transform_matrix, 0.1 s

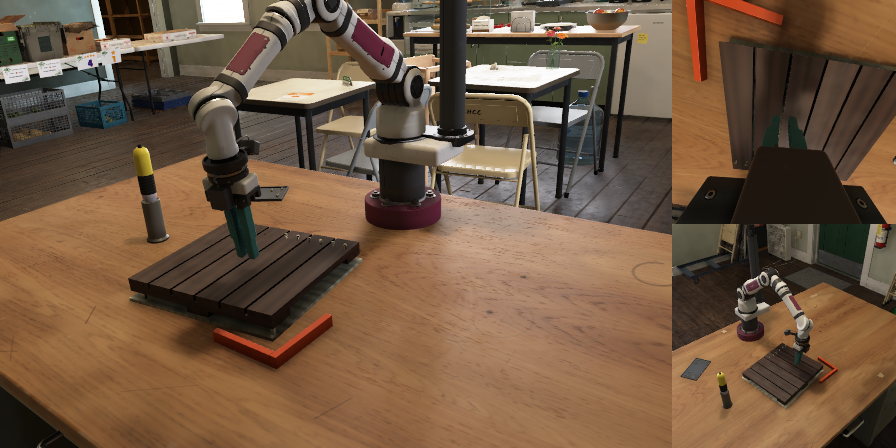R 452 -20 95, -14 -2 -99, 21 -98 -1, 12. Camera 1049 673 506, -71 -59 -38, -62 78 -7
matrix: 0.969 0.206 -0.139 0.452 0.205 -0.979 -0.024 -0.020 -0.141 -0.005 -0.990 0.095; gripper: 0.012

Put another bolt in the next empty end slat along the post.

matrix: 0.952 0.230 -0.204 0.413 0.225 -0.973 -0.048 -0.062 -0.209 -0.001 -0.978 0.100
